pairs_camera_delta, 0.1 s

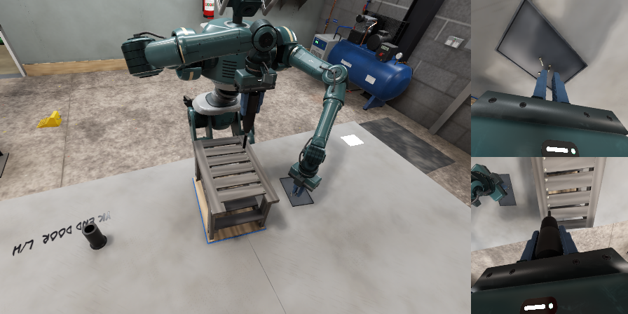R 45 -146 689, -10 72 69, -90 22 -37, 37. L 252 143 913, -9 72 68, 68 55 -49, 12. Base. Camera 735, 10 -72 -69

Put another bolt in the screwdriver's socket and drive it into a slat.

R: position x=+0 y=-2 z=-1 grip=-36 | L: position x=+0 y=+0 z=+0 | base forward=+0 left=+0 turn_left=+0.0
